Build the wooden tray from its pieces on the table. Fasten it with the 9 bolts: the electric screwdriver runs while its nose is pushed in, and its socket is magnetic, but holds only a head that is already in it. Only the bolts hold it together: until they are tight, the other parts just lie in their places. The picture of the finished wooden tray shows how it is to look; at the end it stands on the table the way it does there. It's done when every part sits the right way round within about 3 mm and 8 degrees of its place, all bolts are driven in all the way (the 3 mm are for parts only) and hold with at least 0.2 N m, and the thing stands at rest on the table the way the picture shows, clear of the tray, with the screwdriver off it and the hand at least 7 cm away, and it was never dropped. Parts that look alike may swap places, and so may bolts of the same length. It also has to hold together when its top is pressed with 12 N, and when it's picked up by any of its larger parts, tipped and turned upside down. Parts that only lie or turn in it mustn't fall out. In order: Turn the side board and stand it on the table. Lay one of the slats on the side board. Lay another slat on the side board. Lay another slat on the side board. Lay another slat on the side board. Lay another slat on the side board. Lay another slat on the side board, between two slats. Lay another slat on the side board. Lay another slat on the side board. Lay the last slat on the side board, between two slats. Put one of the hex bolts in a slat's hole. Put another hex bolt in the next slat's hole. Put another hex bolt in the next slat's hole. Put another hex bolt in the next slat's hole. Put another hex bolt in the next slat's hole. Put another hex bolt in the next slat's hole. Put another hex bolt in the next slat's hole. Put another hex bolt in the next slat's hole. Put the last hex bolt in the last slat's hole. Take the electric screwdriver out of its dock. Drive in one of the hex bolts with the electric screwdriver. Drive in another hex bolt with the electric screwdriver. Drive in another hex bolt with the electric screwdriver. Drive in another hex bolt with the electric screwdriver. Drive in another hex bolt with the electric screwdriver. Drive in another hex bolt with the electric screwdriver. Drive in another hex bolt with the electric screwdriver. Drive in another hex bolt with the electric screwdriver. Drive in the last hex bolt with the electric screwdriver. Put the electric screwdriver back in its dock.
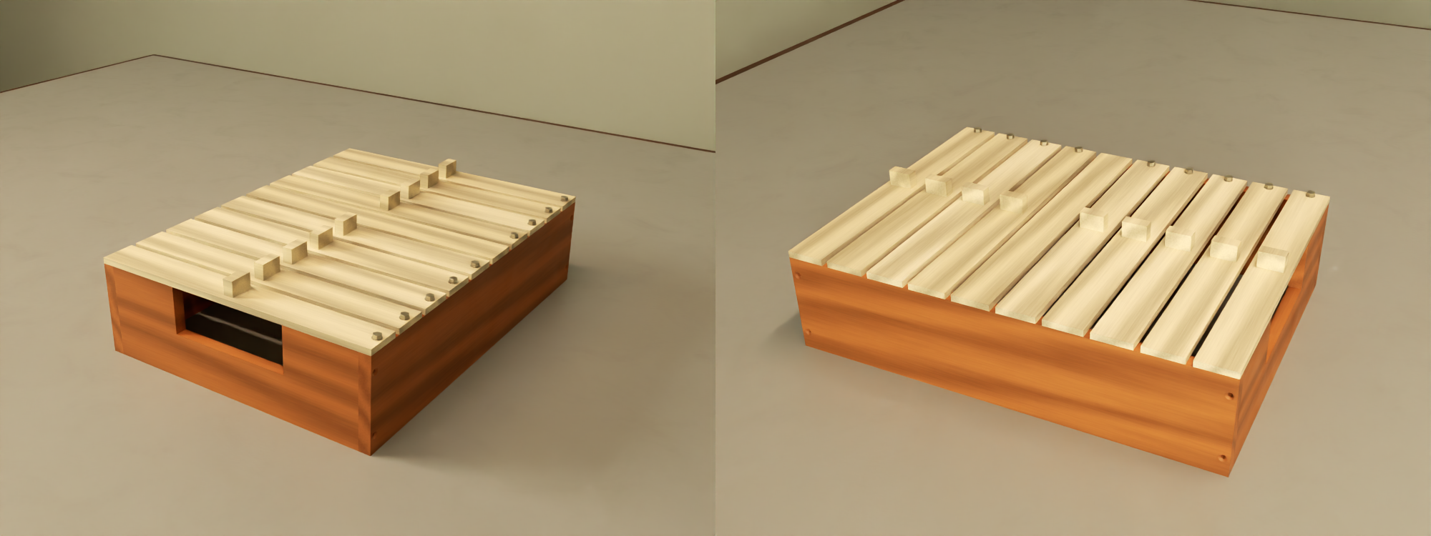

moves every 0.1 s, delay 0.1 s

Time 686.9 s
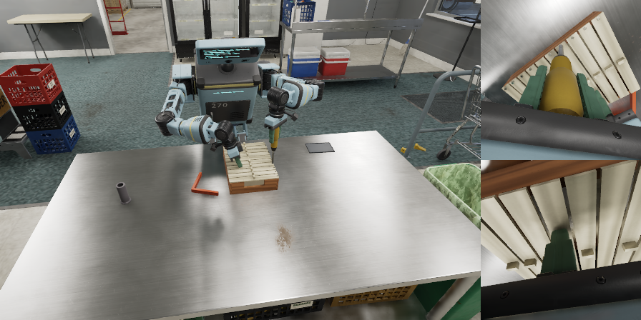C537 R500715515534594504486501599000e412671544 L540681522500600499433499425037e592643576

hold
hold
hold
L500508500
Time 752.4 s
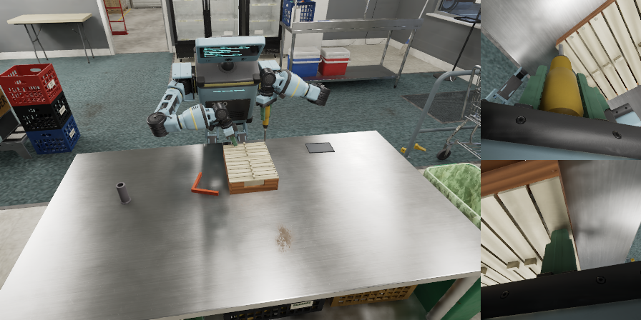C537 R494714562534594504486501599000e400674548 L533675568501600500433501426037e602650584

R493471498500500499511e495485496 L499478500e502473506
R486465497500500500500 L500485500e502480505
R479460495500500502508 L499488500e501486504
R470463492500500503500e477476505 L499492500
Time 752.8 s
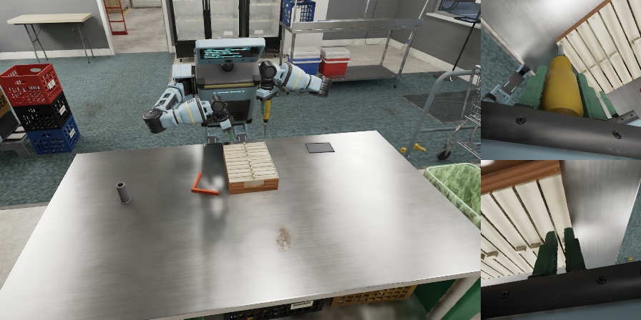C537 R488699560534594504486501599018e395666546 L533668568501600499433500426037e602641586

R460474490500500504508
R455483488499500505500
R453492489499500506507
R454492489499500506500
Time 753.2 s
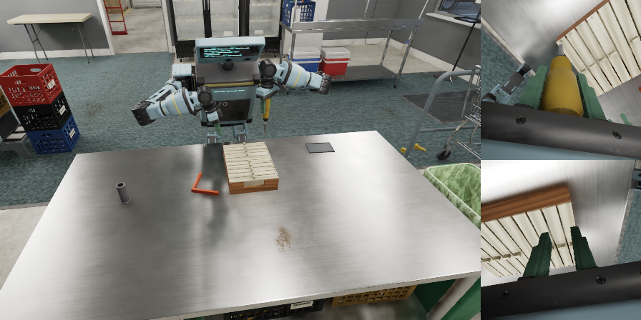C537 R469691556527596502486501599033e380660552 L533667568501600499433500426037e602639586

R453492489500500506507
R452492488500500506500
R452492488499500506508
R453492488499500506500e470492524
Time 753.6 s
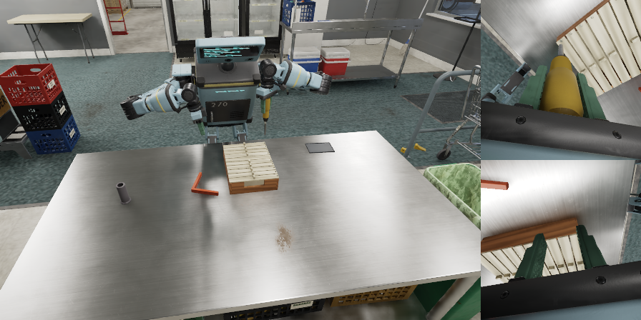C537 R447687551518598502486501599048e365657562 L533667568501600499433500426037e602639586

R453492488499500506507
R453492487499500506500
R453492486499500506507
R452492487500500506500
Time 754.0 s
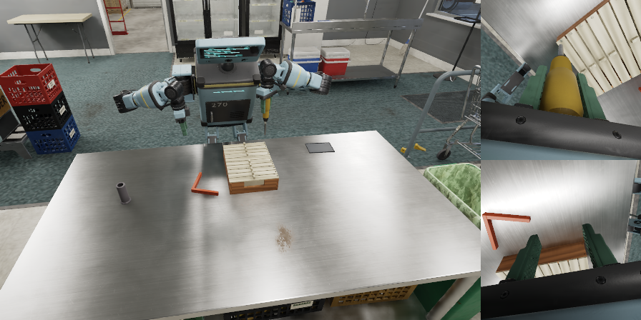C537 R426683545510600500486501599062e354655573 L533667568501600499433500426037e602639586

R452493487499500506506
R455494488499500505500
R460495490499500505500
R470497493499500504500e491495514
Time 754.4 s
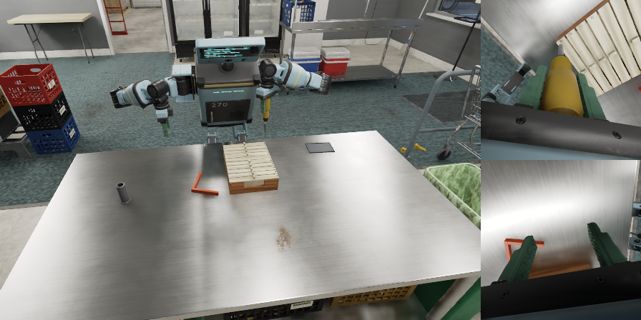C537 R406680540502600500486501599068e347654583 L533667568501600499433500426037e602639586

R481498496500500503500
R490498498
R496499499500500501505
hold
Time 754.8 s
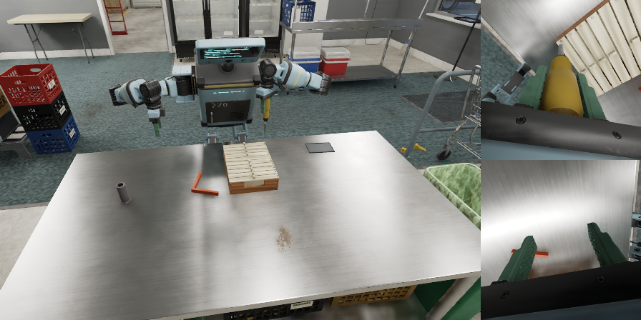C537 R401680539499600500486500599069e346653585 L533667568501600499433500426037e602640586

hold
R500500500500500500497
hold
hold
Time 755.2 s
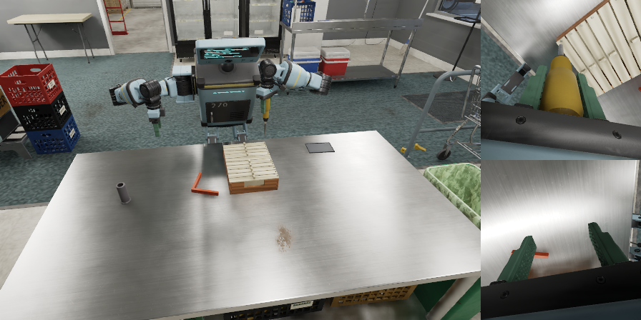C537 R401680539499600500486500599070e346653585 L533667568501600499433500426037e602640586

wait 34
B501499497
B503496490
B507491479
B510486467
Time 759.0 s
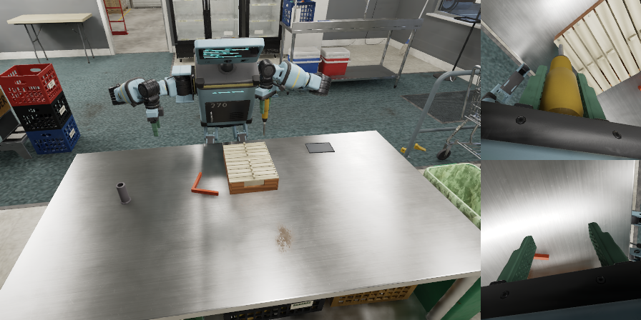C537 R396679540499600500489500599070e342653588 L529667565501600499431500428037e598640580

B513482456
B515479447
B518476440
B519472433
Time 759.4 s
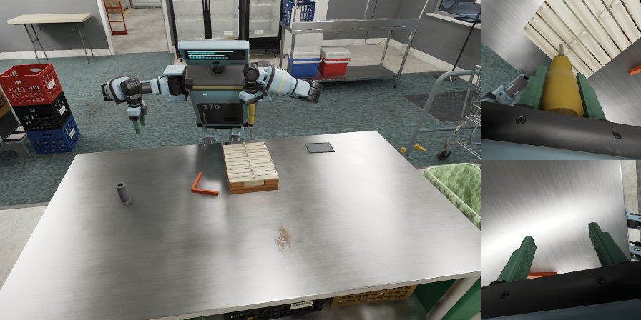C537 R371680547499600500505500600070e325653602 L506667551501600499420500439037e577640555

B521470428
B521469425
B521469423
B521469424
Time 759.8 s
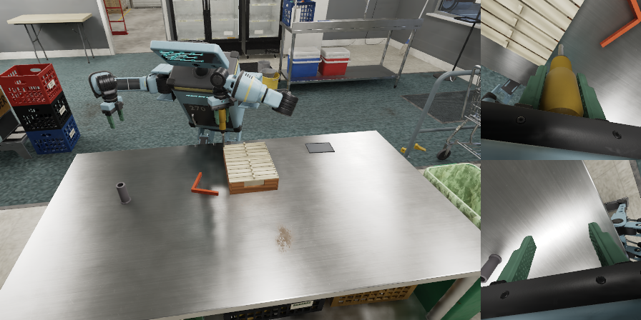C537 R336680564499600500527500596070e305653628 L469667537501600499409500459037e539640525

B521469426
B521470429
B519473434
B517477442
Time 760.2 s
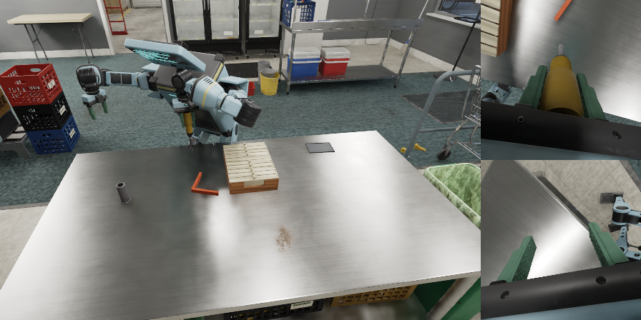C537 R307680587499600500548500588070e292653657 L431667531501600499402501480037e497640504

L502499500500500501500 B514480450
L501499500 B512484460
B509488470
B506492480
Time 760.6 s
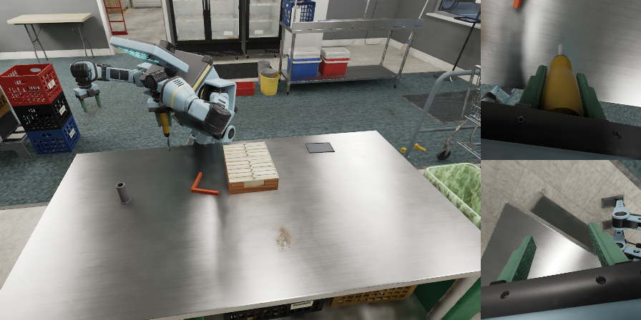C537 R294680603499600500559500581070e287653674 L409667532500600499400500493037e471640497

hold
hold
hold
hold
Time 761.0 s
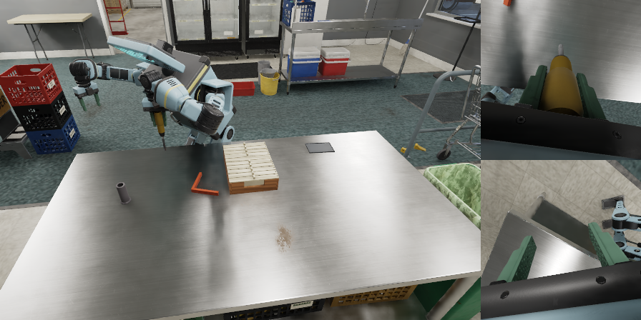C537 R293680605499600500560500580070e286653676 L407667533500600499400500494037e469640496

hold
hold
hold
hold
hold
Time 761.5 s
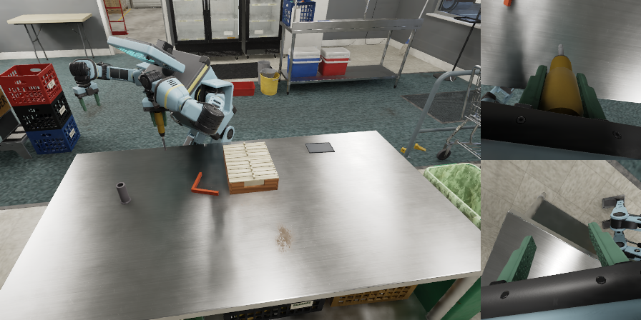C537 R292680605499600500560500580070e286653676 L407667533500600499400500494037e469640496

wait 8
L499499498
L496500494e501497501
L490501488e501493501
L482501479e499489502
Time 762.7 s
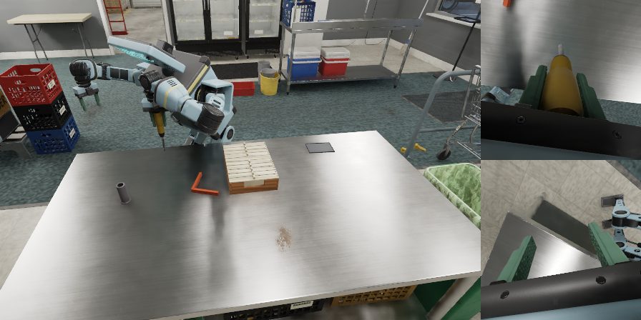C537 R293680605499600500560500580070e286653676 L405668531500600499400500495036e469639496

L476501470e496484504
L471502464e491487504
L468499461e486488503
L468500460e482489503
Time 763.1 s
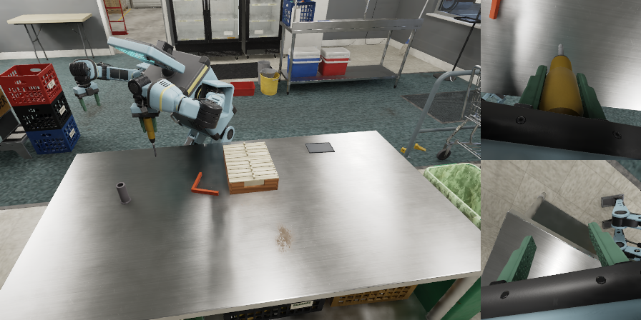C537 R292680605499600500560500580070e286653676 L394669517500600500400500494037e465633498

L468501459
L468502459500500500500
L468502459
L470503459
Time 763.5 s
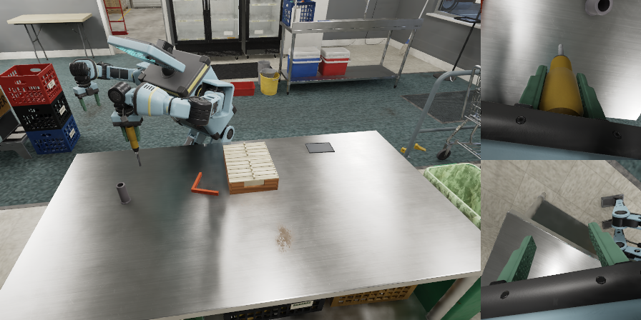C537 R292680605499600500560500580070e286653676 L380669499500600500400500494037e453633499

L475503460
L481504462
L487504468
L492502479
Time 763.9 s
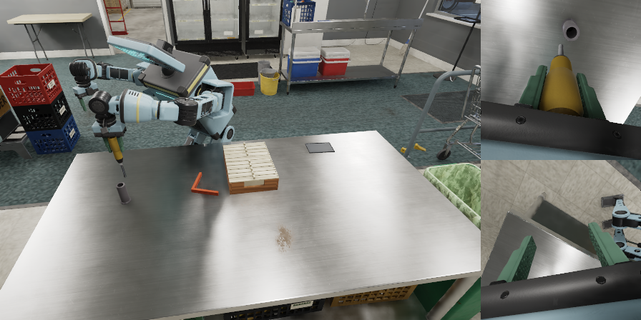C537 R292680605499600500560500580070e286653676 L370672482500600500400500494037e441634502

L495500489
hold
hold
hold
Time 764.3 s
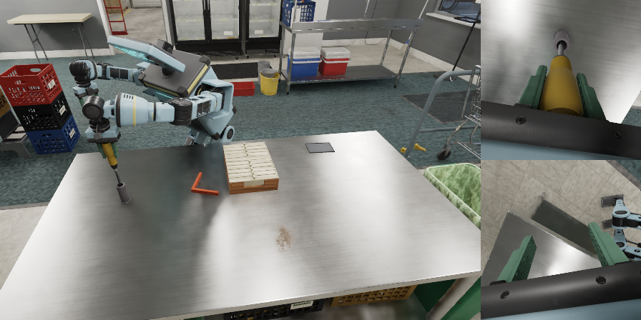C537 R292680605499600500560500580070e286653676 L368672477500600499400500494037e439635503

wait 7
L499500500
L499503501
L499509501
L499515501
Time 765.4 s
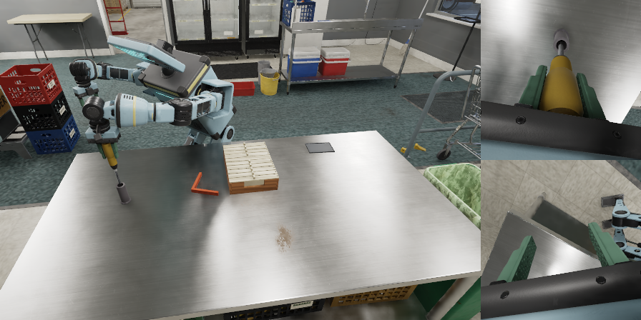C537 R292680605499600500560500580070e286653676 L367674477500600499400500494037e439636502

L499520501
L500523500
L500525500
L499525501e502509497
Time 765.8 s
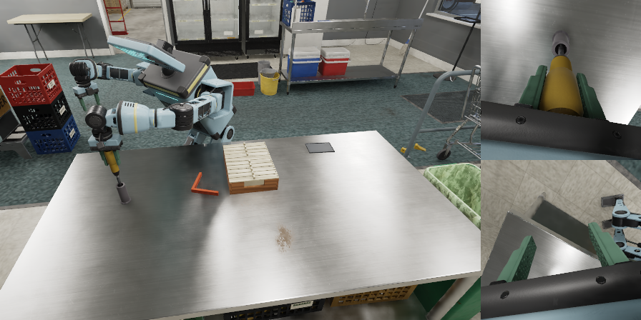C537 R292680605499600500560500580070e286653676 L367685477500600500400500494037e440641501

Re500501499 L499523500
L500520499
L502517500
L501508500
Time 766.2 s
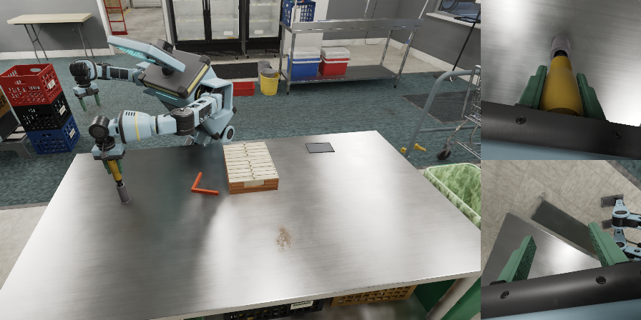C537 R292680605499600500560500580070e286653676 L367694477500600500400500494037e441645500

L500505501
hold
hold
hold
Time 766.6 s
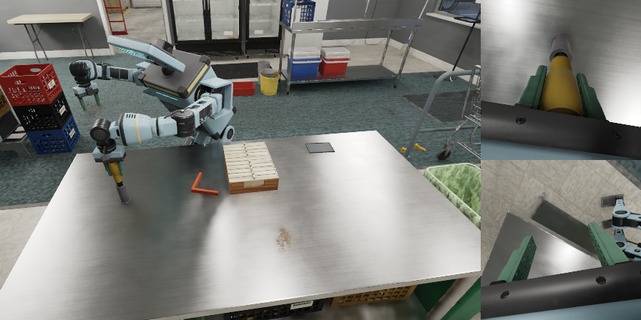C537 R292680605499600500560500580070e286653676 L367696477500600500400500494037e441646500

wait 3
L500499500
L501501500
L501503500
L501503500
L500503501
